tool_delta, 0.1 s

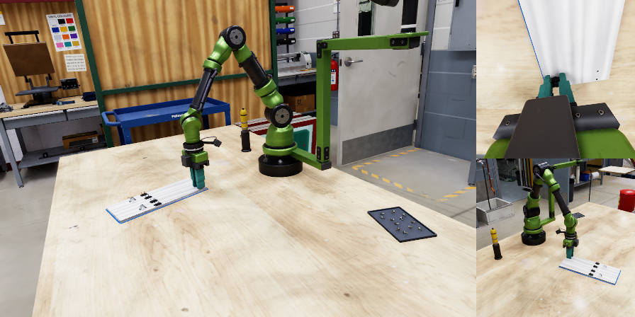R -175 452 1047, 0 100 0, -64 0 77, 17. Camera 473, -3 33 94, 100 8 0

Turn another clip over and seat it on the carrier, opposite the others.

R500500501500500500517
